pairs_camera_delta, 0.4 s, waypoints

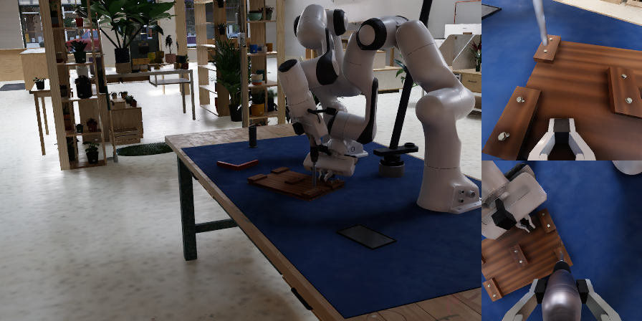R 257 -73 1767, 37 86 35, 32 24 -92, 34. L 315 66 1937, -44 75 -49, -82 -12 55, 0. Camera 610, -3 -96 -26

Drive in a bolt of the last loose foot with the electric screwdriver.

R: position x=+3 y=+8 z=+6 rotation rx=+0.1 ry=+0.0 rz=-0.1 grip=-34 | L: position x=+1 y=+4 z=+0 rotation rx=+0.0 ry=+0.1 rz=-0.2 grip=+1
